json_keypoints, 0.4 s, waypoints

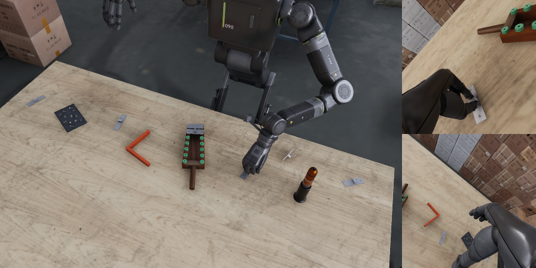R 354 -339 473, 0 0 -100, 100 0 0, 96, tips 15 -12 123, 21 106 124, 4 106 125, -13 107 122, -28 104 102. L 479 218 18, 0 0 -100, -97 26 0, 0, tips 16 -37 125, 16 -54 126, 6 -44 66, -10 -41 59, -21 -41 53. Base. Camera 1194 317 1083, -58 -25 -77, -40 92 1
{"right": {"points": [353.8, -339.5, 592.6, 295.6, -339.2, 472.7, 411.6, -339.2, 472.5], "thumb": [15.0, -12.0, 123.1], "index": [21.1, 105.6, 124.2], "middle": [4.0, 106.2, 125.3], "ring": [-12.5, 106.7, 121.6], "little": [-28.2, 104.4, 102.2]}, "left": {"points": [478.2, 217.6, 138.0, 469.1, 220.2, 18.0, 488.4, 215.0, 18.1], "thumb": [15.8, -36.5, 124.6], "index": [16.2, -53.7, 126.2], "middle": [6.4, -44.5, 66.1], "ring": [-9.8, -41.3, 59.2], "little": [-21.2, -40.7, 53.5]}, "base": [0.0, 0.0, 0.000]}

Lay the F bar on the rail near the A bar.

{"right": {"points": [354.0, -339.5, 592.5, 295.7, -339.2, 472.7, 411.7, -339.2, 472.4]}, "left": {"points": [478.5, 216.9, 146.5, 469.4, 219.6, 26.5, 488.8, 214.5, 26.6], "thumb": [15.7, -43.6, 122.6], "index": [17.0, -46.2, 123.3], "middle": [6.4, -44.5, 66.0], "ring": [-9.9, -41.4, 59.1], "little": [-20.8, -39.9, 54.2]}, "base": [0.0, -0.1, 0.000]}
